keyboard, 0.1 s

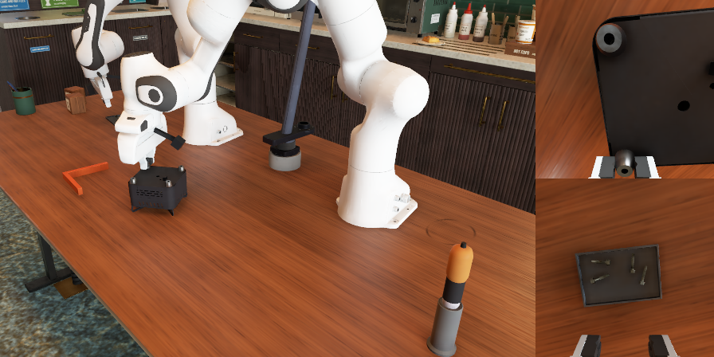R -603 525 1764, 16 98 8, 47 0 -88, 40. L -313 510 1167, -1 100 1, -24 1 -97, 16. Camera 1368, 1 43 90, 100 -1 0

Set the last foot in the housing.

L> x6
